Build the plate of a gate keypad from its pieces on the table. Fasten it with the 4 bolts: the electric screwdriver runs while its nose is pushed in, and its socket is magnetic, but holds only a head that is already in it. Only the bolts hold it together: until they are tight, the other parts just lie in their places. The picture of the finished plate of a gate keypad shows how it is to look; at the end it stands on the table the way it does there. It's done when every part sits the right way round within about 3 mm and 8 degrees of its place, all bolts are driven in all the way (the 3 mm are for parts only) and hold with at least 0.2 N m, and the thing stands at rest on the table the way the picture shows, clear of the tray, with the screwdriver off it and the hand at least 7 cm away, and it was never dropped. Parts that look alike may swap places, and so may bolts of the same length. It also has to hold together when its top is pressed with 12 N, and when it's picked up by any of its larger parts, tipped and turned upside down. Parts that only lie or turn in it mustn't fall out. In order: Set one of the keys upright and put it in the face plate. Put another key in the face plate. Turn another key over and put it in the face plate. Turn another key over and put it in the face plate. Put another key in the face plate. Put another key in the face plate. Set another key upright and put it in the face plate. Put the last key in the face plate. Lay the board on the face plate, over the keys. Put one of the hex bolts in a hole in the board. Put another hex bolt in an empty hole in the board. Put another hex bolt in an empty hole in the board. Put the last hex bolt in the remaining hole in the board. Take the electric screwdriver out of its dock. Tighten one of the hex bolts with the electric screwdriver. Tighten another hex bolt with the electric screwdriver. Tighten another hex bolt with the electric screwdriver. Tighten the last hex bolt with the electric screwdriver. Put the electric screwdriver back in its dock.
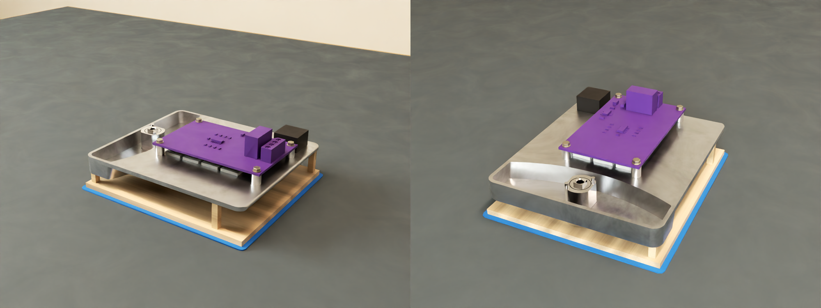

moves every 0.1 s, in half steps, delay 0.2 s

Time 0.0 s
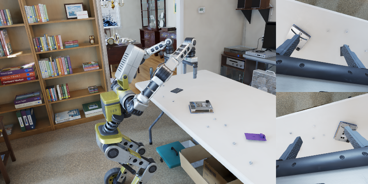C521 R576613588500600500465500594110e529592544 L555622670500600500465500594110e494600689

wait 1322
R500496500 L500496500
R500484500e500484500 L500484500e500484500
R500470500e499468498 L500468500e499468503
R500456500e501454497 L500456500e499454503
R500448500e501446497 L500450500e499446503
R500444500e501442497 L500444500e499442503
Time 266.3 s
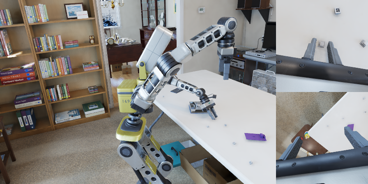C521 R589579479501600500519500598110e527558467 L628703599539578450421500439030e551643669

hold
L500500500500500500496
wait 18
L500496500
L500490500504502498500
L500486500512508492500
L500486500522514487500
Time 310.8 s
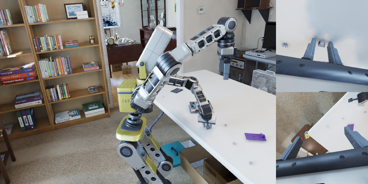C521 R589579479501600500519500598110e527558466 L606703572522586546409501542030e586636616

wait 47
L500498500
L500492500
L500482500e507478501
L500470500496500502500e509462504
L500458500493500504500
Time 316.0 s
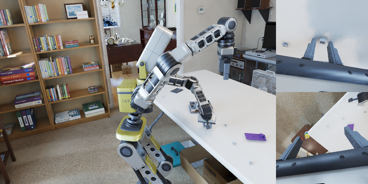C521 R589579479501600500519500598110e527558466 L606702572522586545409501542030e586636616

L499456498480500510500
L498464496468500516500
L498480496456500520500
L497494495451500522500
L498506496457500521500
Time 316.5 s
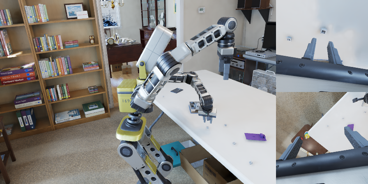C521 R589579479501600500519500598110e527558466 L605693571516593532409500542030e587628624

L500514496470500515500
L499518498484500508500
L498516501
L500510500
hold
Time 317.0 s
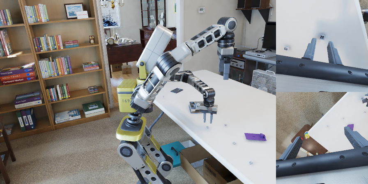C521 R589579479501600500519500598110e527558466 L605694570500600500409500542030e582631638

hold
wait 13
L500502500
L500512500
L500522500
L500528500
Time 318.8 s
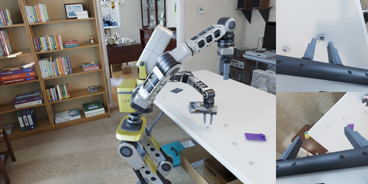C521 R589579479501600500519500598110e527558466 L605695570500600500409500542030e582632638

L498530501
L500522500
L500512500
hold
hold
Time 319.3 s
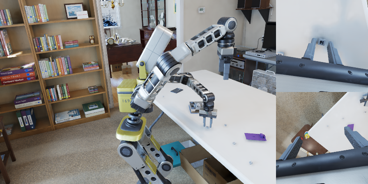C521 R589579479501600500519500598110e527558466 L605702570500600500409500542030e581634637

L500500500500500500484
hold
hold
hold
hold
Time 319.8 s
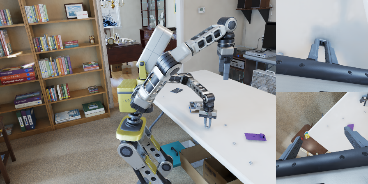C521 R589579479501600500519500598110e527558466 L605703570500600500409500542017e581635637

L500500500500500500496
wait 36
L500498500
L500490500
L500478500
L498462501500498500500
L499452503500494500500
L506450513500482500500
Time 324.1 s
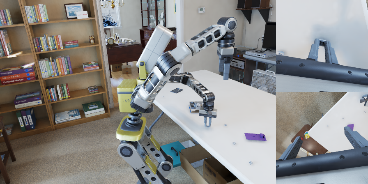C521 R589579479501600500519500598110e527558466 L605700570500600500409500542017e581634638

L509458522500466500500
L512474537500448500500
L513488545500436500500
L513496549500428500500
L514498551500424500500
